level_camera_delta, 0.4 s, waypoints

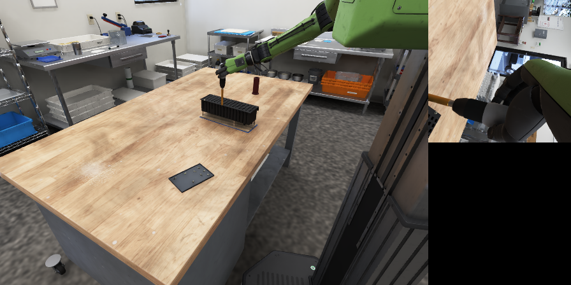R 38 336 1135, -57 50 65, -76 -1 -65, 26, tips 12 23 125, 23 64 125, 6 63 124, -10 43 55. Base. Camera 606, 0 54 84, 100 0 0

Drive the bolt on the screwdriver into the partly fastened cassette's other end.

R502502500501499499486t509537486i497480493m500487495r500500501 B500500500
